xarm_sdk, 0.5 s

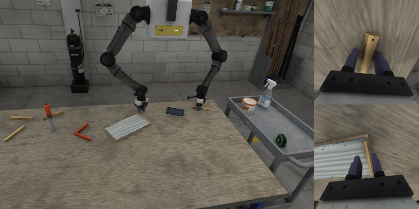R 278 -218 65, 0 0 -100, -53 85 0, 28. L 207 294 14, 0 0 -100, -94 34 0, 46. Base. Camera 1577 -407 969, -82 20 -54, 19 98 6
right.set_servo_cartesian([278.3, -218.4, 65.5, -179.9, -0.2, -148.2])
right.set_gripper_position(251)
left.set_servo_cartesian([207.3, 294.0, 13.7, 180.0, -0.3, -109.9])
left.set_gripper_position(417)
base.move(0.0, 0.0, 0.0)

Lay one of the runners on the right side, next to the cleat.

left.set_servo_cartesian([207.2, 294.0, 13.8, 180.0, -0.3, -109.8])
left.set_gripper_position(2)
